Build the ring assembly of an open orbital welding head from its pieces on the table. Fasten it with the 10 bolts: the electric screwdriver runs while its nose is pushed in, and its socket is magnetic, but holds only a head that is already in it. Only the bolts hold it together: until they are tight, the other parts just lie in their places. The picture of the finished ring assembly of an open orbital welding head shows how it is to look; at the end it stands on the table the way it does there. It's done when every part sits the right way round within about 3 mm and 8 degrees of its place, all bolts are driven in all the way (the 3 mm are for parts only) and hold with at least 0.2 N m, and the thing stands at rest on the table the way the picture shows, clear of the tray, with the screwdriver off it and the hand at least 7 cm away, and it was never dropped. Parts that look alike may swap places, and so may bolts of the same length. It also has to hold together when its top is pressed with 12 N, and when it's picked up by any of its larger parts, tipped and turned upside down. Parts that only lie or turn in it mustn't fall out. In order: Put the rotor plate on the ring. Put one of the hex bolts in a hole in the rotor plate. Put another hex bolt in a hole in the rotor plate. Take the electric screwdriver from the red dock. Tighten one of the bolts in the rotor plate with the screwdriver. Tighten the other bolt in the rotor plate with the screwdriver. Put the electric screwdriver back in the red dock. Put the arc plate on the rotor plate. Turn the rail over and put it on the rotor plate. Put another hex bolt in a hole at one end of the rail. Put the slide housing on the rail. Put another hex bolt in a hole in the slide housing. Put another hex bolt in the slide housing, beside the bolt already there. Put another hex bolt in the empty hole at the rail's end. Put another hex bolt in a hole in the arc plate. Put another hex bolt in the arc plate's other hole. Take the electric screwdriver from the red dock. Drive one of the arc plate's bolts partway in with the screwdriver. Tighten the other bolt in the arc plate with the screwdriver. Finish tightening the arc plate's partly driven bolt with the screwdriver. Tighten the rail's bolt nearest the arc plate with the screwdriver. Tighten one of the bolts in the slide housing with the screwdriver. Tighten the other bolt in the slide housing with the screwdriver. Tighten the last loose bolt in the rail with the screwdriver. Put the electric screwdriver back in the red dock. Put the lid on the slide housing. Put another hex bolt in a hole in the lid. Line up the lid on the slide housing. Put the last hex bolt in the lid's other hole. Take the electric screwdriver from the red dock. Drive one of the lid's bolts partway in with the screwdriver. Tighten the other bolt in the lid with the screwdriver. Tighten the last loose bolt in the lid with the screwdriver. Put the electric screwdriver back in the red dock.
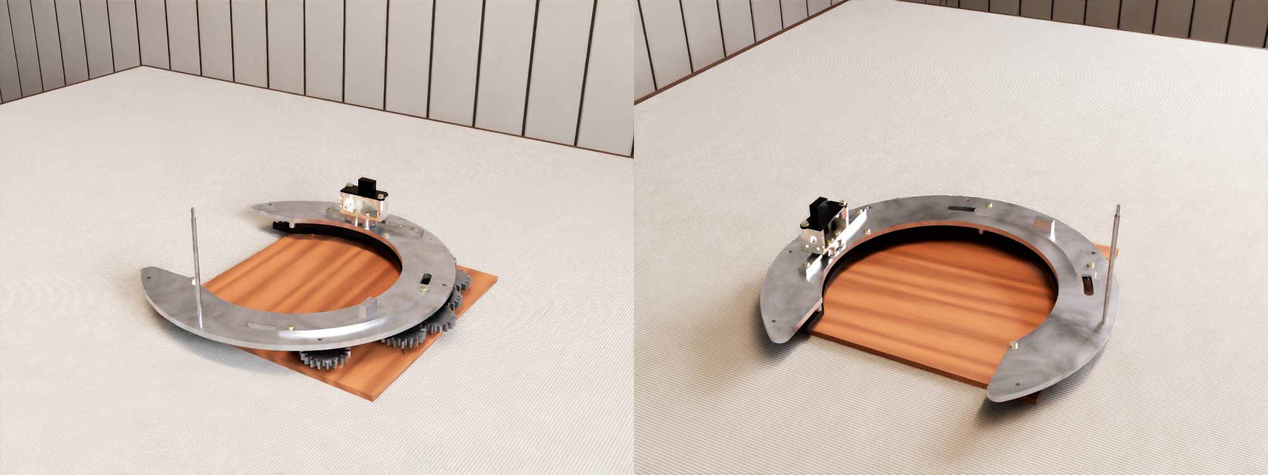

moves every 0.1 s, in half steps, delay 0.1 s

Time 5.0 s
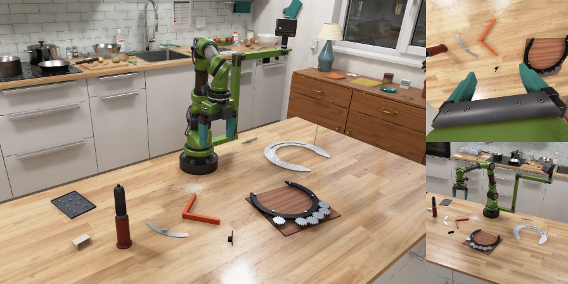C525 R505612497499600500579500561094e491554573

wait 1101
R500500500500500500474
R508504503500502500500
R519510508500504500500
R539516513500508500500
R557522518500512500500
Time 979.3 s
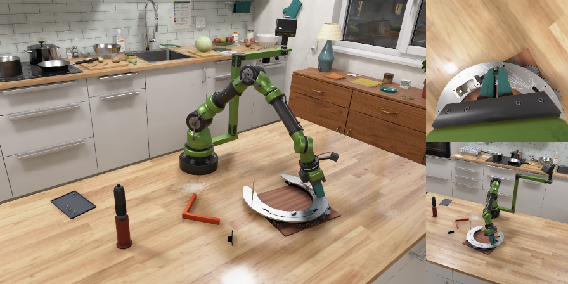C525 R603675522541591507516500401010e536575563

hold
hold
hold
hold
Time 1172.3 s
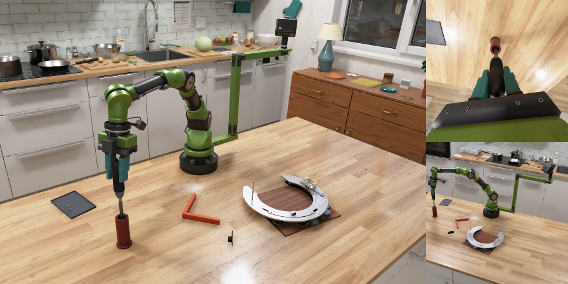C525 R436624460494599486593500462031e474574537

R561460515500506500500
R583488518500508500500
R593502521500510500500
R596506524500510500500
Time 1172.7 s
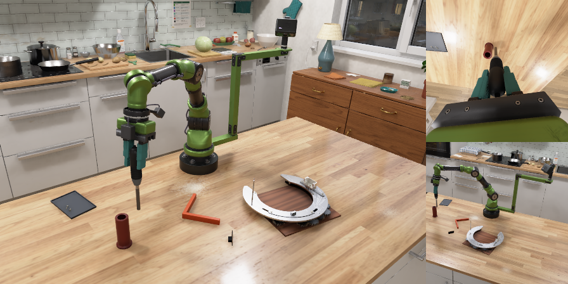C525 R450617463493599486590500457031e481569543

R598508524502508500500
R597508522502508498500
R594506523500510498500
R592504525500510500500
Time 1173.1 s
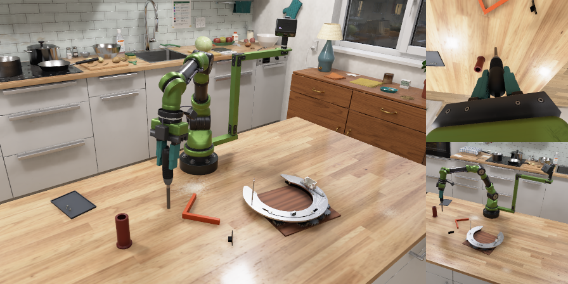C525 R472619468492599487587500451031e490562551

R592502523500508500500
R595502521500508498500
R595504519500510498500
R593502521502510500500
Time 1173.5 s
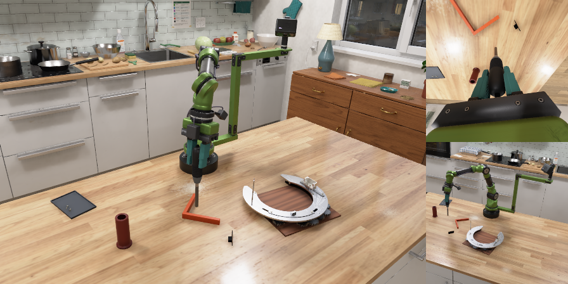C525 R493620473492599487584500445031e496560558

R592502523502508500500
R594504523500508500500
R592506523500510500500
R592504523500510500500
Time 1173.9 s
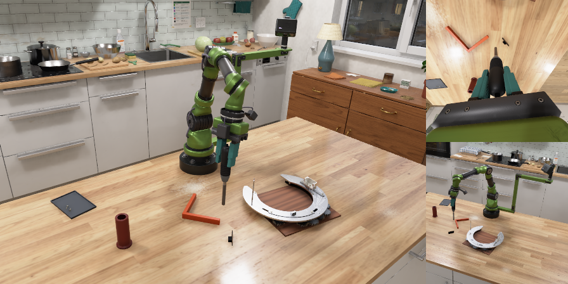C525 R514621478490599488579501439031e501559561

R593500521500508498500
R595498521500508498500
R595500521500510500500
R595500521500510500500
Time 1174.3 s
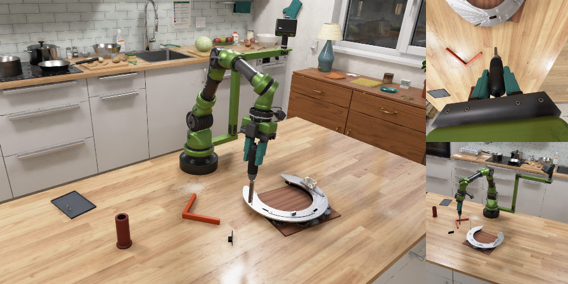C525 R535621482489599488575500434031e508561560

R595502521500508500500
R595506521500508500500
R593510521500510498500
R591512521500510498500
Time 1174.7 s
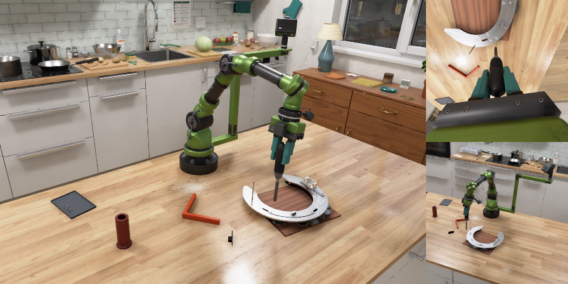C525 R556623487488599489570500428031e518565558

R587516521500508500500
R581518520500506500500
R571518518500506498500
R563520515500506498500
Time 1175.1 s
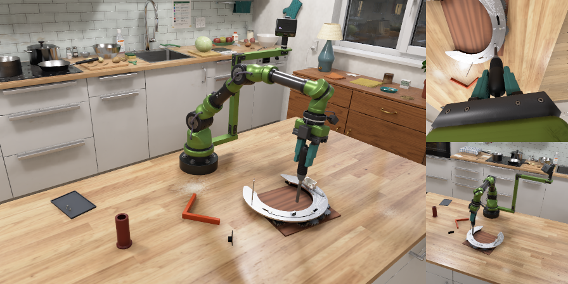C525 R575626491488599490565500424031e528573555

R551522514500506500500
R541522513500504500500
R529522508
R518520503500502500500
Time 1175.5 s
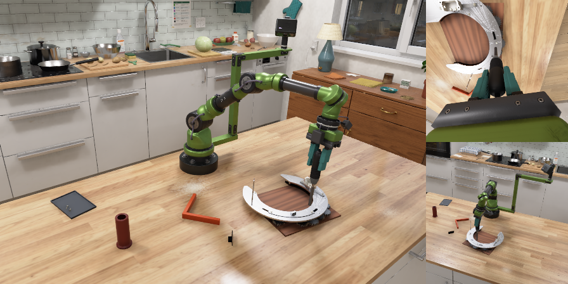C525 R585631494488599491562500422031e536580554

R508516501
R502512500
R500506500
hold
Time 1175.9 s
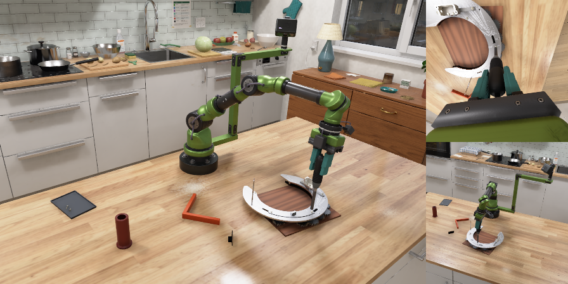C525 R587635494487599491562500421031e537582553

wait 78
R502500500
R502502500
R502504500
R502506500
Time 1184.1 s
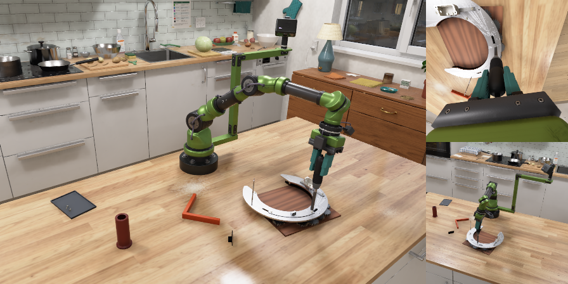C525 R587636494488599490562500421031e538582553

R500506500
R500504502
R500502500
R500502500
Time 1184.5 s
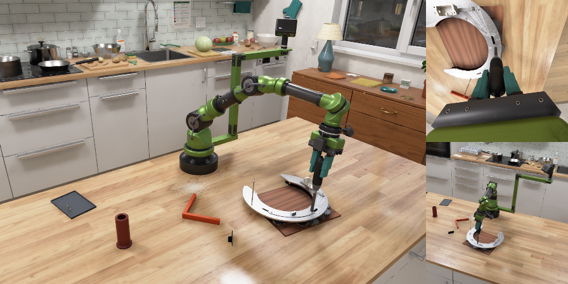C525 R587637494488599490562500421031e538582553

hold
R500500500
R502500500
hold
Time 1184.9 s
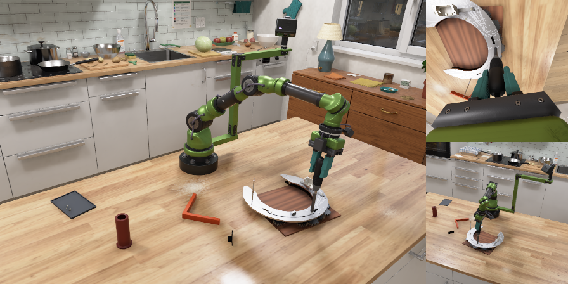C525 R587637494488599491562500421031e538582553

R502500500
R504500498
hold
hold
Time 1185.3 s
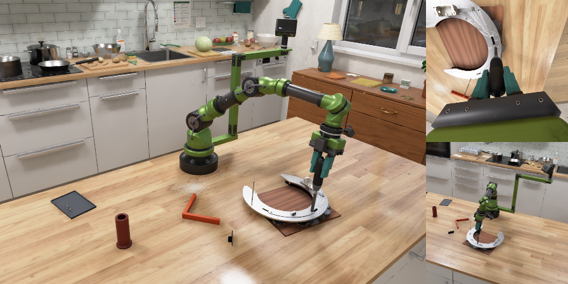C525 R588637494487599491562501421031e538583553

hold
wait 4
R504502498
R504502500
hold
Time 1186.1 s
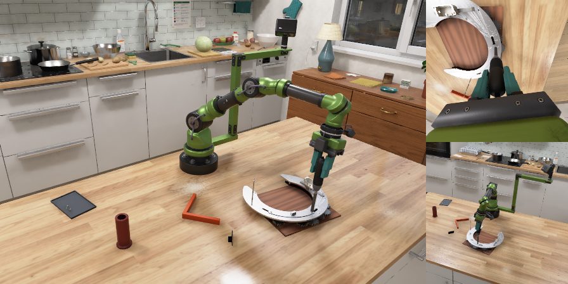C525 R588637494486599491562501421031e539584553

R500502502
R496502502
R496500502
R496500500
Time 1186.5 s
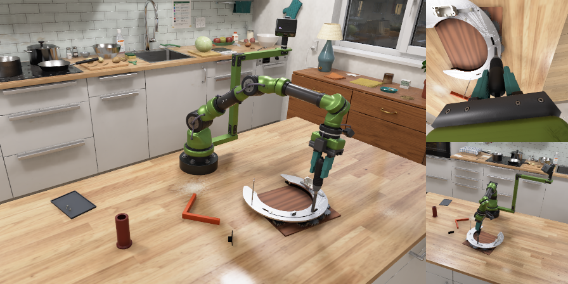C525 R588638494488599490562499421031e538582554

hold
R498498498
R500498496
R502500496
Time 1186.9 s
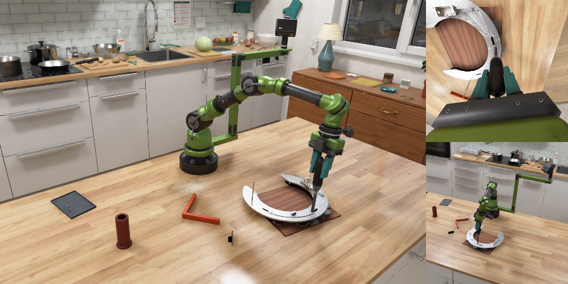C525 R588638494488599491562500421031e538582553

R502500498
R504498500
R502498502
R502498504
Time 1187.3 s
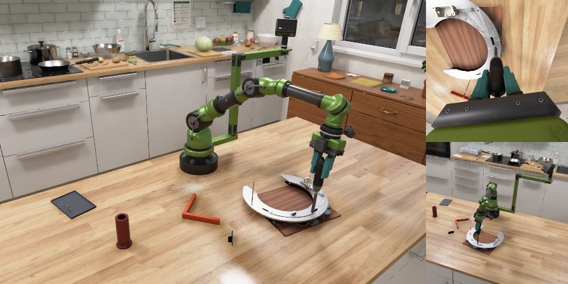C525 R588638494487599491562501421031e538584553

hold
R500498500
R498500500
R498504500
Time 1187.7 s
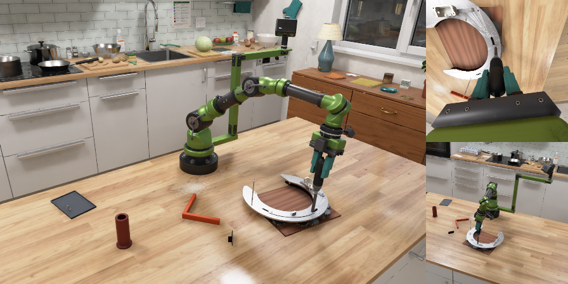C525 R588638494487599490562500421031e538583553

hold
R500506500
R498508500
hold
hold
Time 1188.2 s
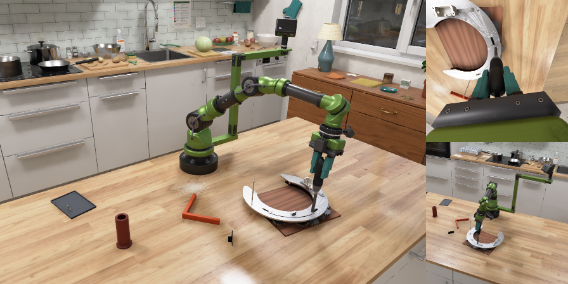C525 R588638494488599490562500421031e538583553

hold
R500504500
R500500500
R500500502
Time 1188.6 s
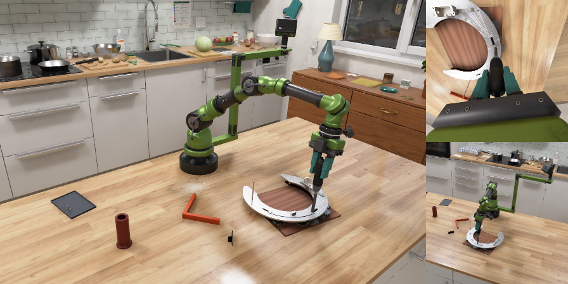C525 R588638494488599490562500421031e538582553

R500500502
hold
R500500500
hold
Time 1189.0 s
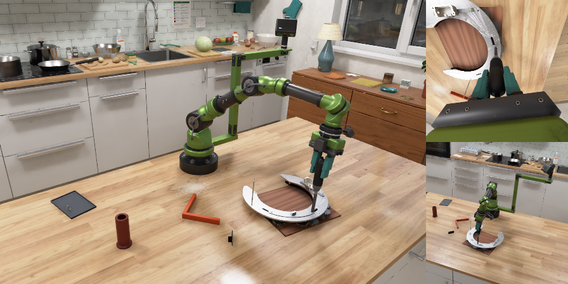C525 R588638494488599490562500421031e538582554

hold
hold
R498502500
hold
hold
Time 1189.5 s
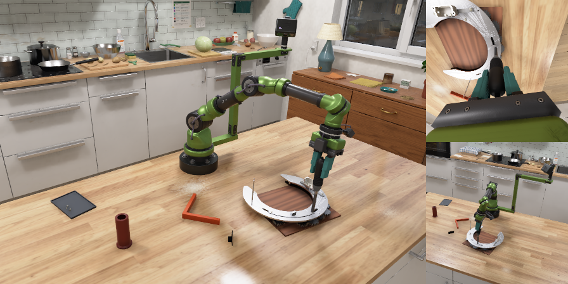C525 R588638494488599490562500421031e538582553

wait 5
R500504500
R500508500
R500510500
R500510500
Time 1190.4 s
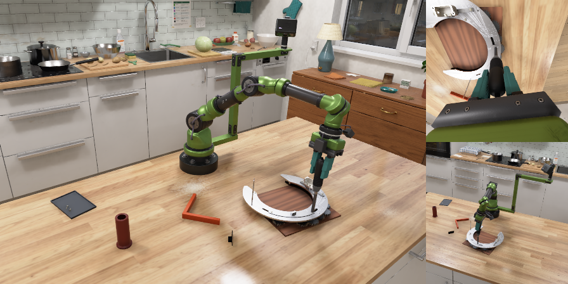C525 R588638494488599490562500421031e538583553

R500510500
hold
hold
hold
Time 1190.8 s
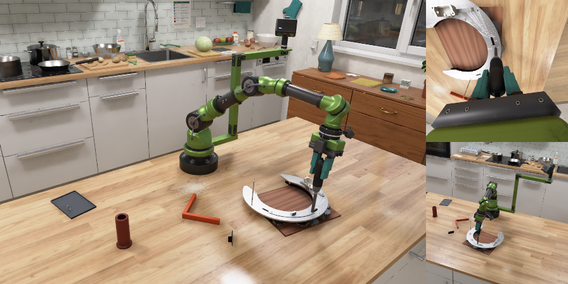C525 R588638494488599490562500421031e538583553

hold
hold
hold
hold
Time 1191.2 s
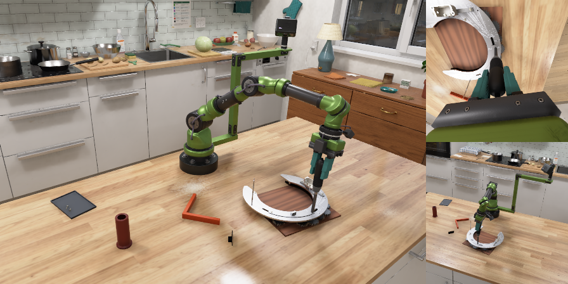C525 R588638494488599490562500421031e538583553

hold
hold
hold
hold
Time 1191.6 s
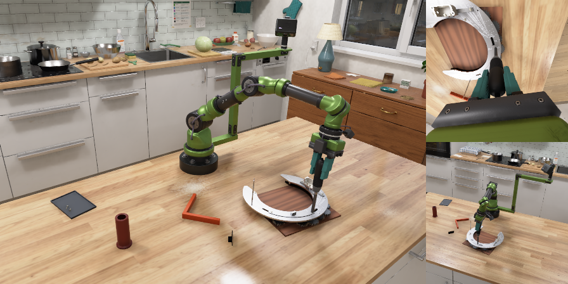C525 R588639494488599490562500421031e538583553

hold
hold
hold
hold
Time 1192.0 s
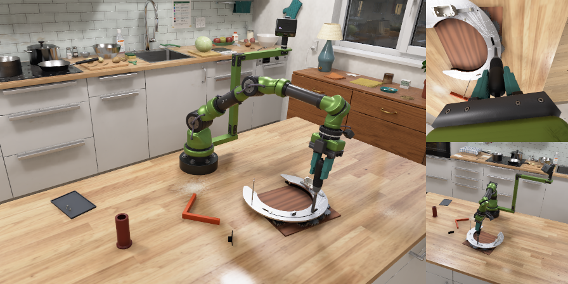C525 R588639494488599490562500421031e538583553

R500504500
R500500500
R500500500
hold
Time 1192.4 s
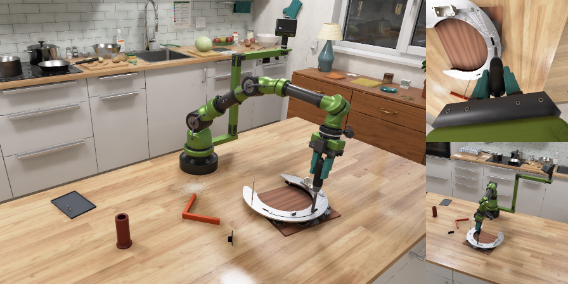C525 R588638494488599490562500421031e538583553

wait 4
R500500500
R500496500
R500492500
R498488500
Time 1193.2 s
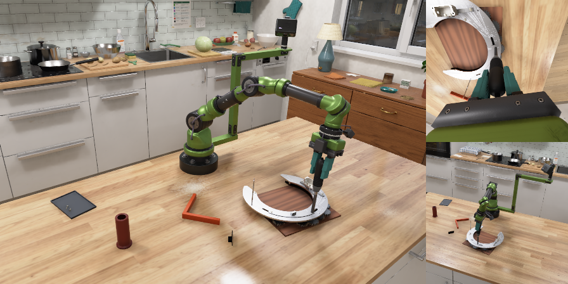C525 R588638494488599490562500421031e538583553

R498484500
R500488500
hold
hold
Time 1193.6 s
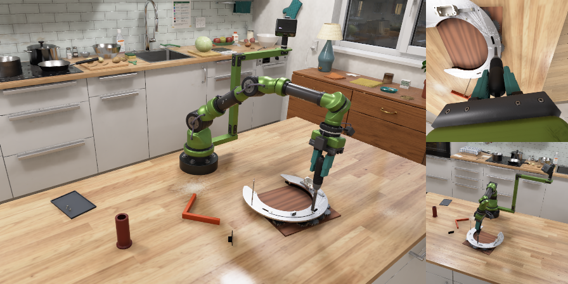C525 R588636494488599491562500421031e538583553

R500498500
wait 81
R500494500
R500490500
R498482500
R494472500
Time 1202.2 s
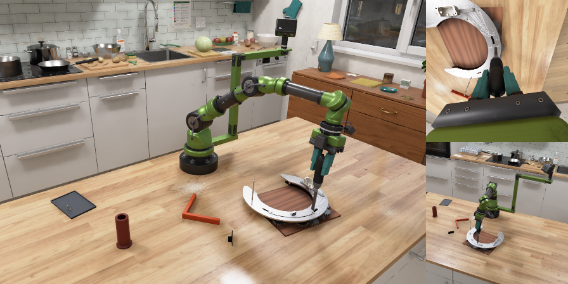C525 R588635494488599491562500421031e538583553

R482464499500498500500
R468464498500494500500
R454468496500490500500
R438478497500488500500
